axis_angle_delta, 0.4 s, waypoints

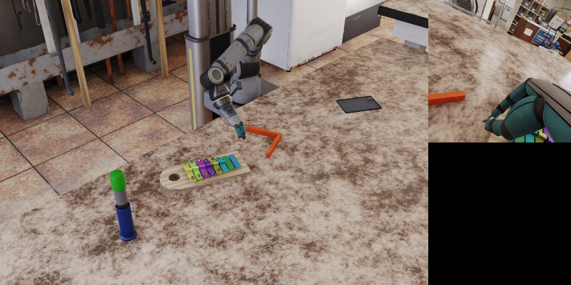R 416 -357 75, 15 28 -95, 90 -44 2, 0, tips 13 29 105, 13 48 105, 5 37 60. Base. Camera 1352 -1253 967, -63 52 -58, 65 76 -3

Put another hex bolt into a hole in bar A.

position: -0.8 -7.2 -0.7; rotation: -0.38 0.21 -0.90 7.5; gripper: 0.0; thumb: 0.0 0.1 -0.1; index: 0.0 -0.2 -0.1; middle: 0.0 0.0 0.0
